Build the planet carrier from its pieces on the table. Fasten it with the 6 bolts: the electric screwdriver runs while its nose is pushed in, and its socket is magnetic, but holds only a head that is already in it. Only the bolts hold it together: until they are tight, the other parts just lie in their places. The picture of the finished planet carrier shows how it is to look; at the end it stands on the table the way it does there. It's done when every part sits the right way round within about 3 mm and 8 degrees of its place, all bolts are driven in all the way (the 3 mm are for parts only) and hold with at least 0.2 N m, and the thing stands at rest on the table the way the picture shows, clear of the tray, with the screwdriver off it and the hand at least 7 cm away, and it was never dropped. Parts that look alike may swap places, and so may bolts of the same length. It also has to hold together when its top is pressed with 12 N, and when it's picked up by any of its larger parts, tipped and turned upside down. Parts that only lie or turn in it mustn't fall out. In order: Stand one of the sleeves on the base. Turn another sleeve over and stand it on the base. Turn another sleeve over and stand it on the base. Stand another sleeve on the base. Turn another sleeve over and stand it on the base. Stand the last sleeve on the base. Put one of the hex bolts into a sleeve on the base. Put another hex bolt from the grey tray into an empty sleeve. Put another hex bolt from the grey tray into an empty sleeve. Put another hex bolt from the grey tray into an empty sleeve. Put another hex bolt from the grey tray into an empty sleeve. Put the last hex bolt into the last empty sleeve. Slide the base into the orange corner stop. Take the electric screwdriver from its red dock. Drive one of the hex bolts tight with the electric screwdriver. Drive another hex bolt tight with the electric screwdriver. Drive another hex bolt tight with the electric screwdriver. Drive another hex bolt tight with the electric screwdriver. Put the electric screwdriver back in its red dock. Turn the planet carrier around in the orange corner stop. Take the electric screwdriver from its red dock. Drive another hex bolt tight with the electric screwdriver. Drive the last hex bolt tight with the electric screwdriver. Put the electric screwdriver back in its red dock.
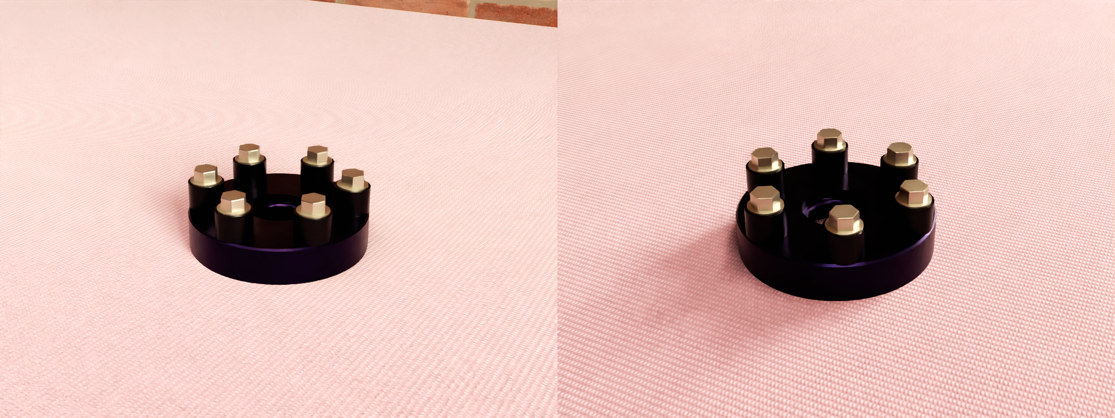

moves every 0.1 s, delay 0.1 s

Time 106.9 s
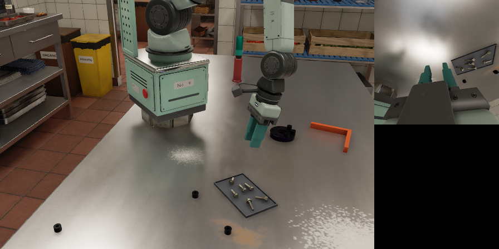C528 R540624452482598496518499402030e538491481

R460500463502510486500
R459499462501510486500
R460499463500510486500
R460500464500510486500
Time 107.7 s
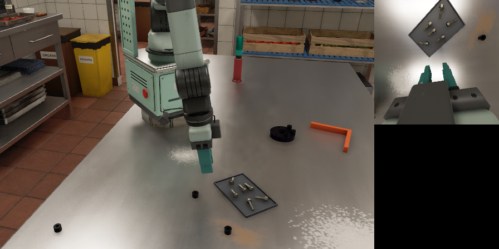C528 R510625423518598498492499400030e484493454

R488519490499503496500
R496518496
R498512498
R499505500500500500500
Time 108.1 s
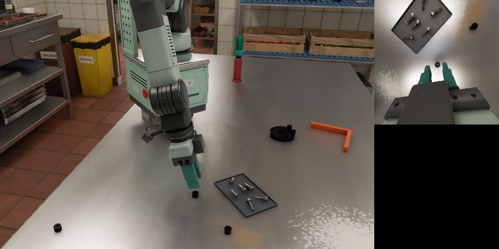C528 R503632417525597496487500401030e472501450

hold
R500500500
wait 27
R500501500
R500502500500500501500
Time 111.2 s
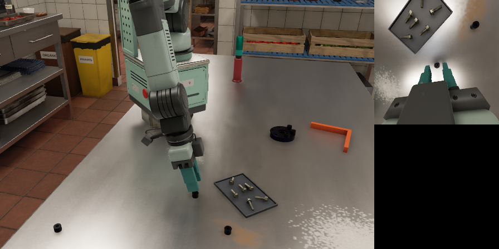C528 R503633417525597496487500401030e471502449

R500505500501500504500
R501507499501500507500
R501510499501500510500
R500512500502500512500
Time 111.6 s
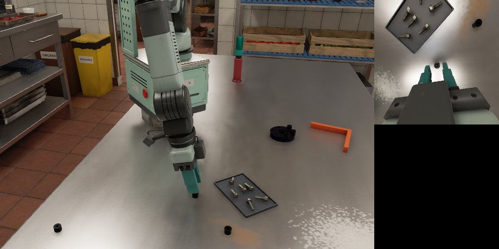C528 R503635417519598497487500401030e482503448

R500512501502500512500
R500510499501500511500
R501508500501500508500
R501504500500500505500
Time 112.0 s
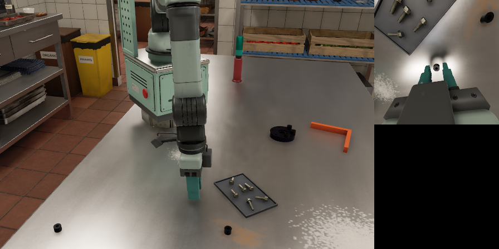C528 R503640417504600499487500401030e496505447

hold
R500500500
hold
R500500500500500500470
hold
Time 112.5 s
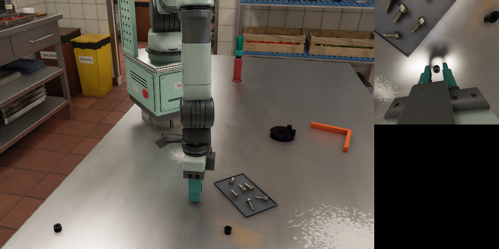C528 R504641417500600499487499401030e501506448

hold
hold
hold
hold
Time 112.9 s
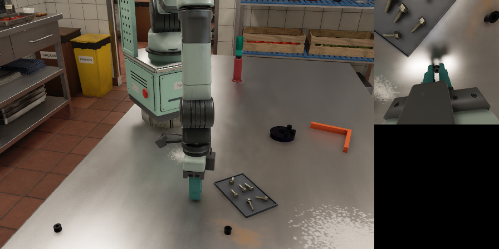C528 R504641417500600499487499401015e501506448

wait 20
R500495500
R500488500e503491506
R500478500
R502471500
R506476505
